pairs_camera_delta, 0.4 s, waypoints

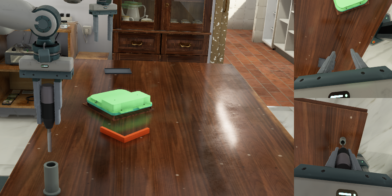R -260 55 1117, -5 94 34, -100 -4 -3, 35. L -216 -292 2062, -4 94 32, -85 13 -50, 60. Base. Camera 654, 4 -94 -33

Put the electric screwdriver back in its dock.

R: position x=+3 y=+10 z=+1 grip=-10 | L: position x=+0 y=+0 z=+0 rotation rx=-0.1 ry=+0.0 rz=-0.1 | base forward=+0 left=+0 turn_left=+0.0
